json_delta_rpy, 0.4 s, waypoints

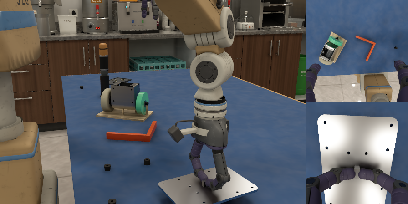R 441 -307 797, 0 0 -100, -17 99 0, 3, tips 0 -10 130, 0 9 130. L 435 140 1121, 0 0 -100, 0 -100 0, 126, tips 0 75 146, 0 -74 147. Base. Camera 191 -854 1139, 24 93 -27, 97 -25 0

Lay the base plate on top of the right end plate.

{"right": {"position": {"x": -0.3, "y": 0.6, "z": 16.9}, "rotation": {"roll": 0.0, "pitch": 0.2, "yaw": 0.0}, "grip": 0.00, "thumb": {"thumb_x": 0.0, "thumb_y": 5.8, "thumb_z": -3.0}, "index": {"index_x": 0.0, "index_y": -8.9, "index_z": -4.9}}, "left": {"position": {"x": -0.3, "y": 0.2, "z": 0.1}, "rotation": {"roll": 0.1, "pitch": -0.1, "yaw": 0.0}}, "base": {"forward": 0.0, "left": -0.1, "turn_left": 0.0}}
